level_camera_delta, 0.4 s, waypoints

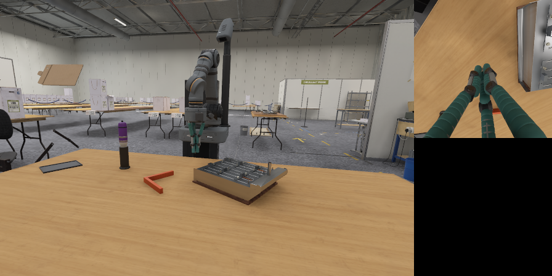R -50 235 905, 0 100 -1, 98 0 -20, 6. Base. Camera 1086, 0 19 98, 100 -2 0

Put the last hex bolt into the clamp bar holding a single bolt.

R533493383501500500494 B500500500
